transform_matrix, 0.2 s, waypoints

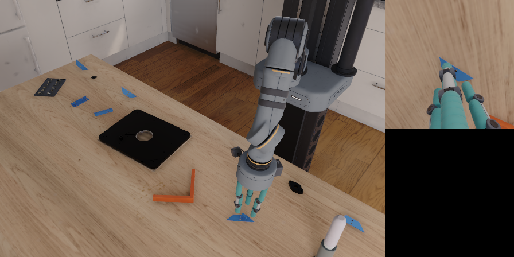R 550 193 814, 2 -6 -100, 90 44 -1, 38. Base. Camera 1124 508 1651, -56 -52 -64, -68 74 0
matrix: -0.442 0.897 0.016 0.550 0.895 0.442 -0.057 0.193 -0.058 -0.011 -0.998 0.814; gripper: 0.038
base: 0.000 0.000 0.000

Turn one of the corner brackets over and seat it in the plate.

matrix: -0.387 0.922 -0.003 0.549 0.922 0.387 -0.013 0.194 -0.011 -0.008 -1.000 0.811
